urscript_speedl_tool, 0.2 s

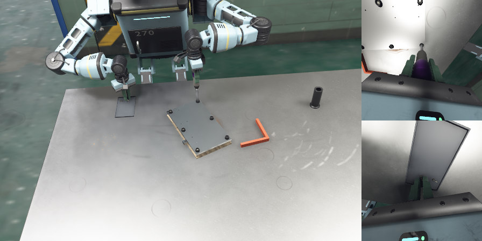R -374 1264 1444, 0 100 0, -86 0 -51, 8. L -13 1102 1371, 0 100 0, -19 0 98, 34. Base. Camera 1287, -5 71 70, 100 8 0

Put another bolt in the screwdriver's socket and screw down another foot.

speedl(in_tool([-0.010, -0.004, 0.008, -0.04, 0.00, -0.01]), a=5) # right
rq_move(234) # right
speedl(in_tool([0.000, 0.000, 0.000, 0.00, 0.00, 0.00]), a=5) # left
rq_move(254) # left
set_base([0.000, 0.000, 0.00])
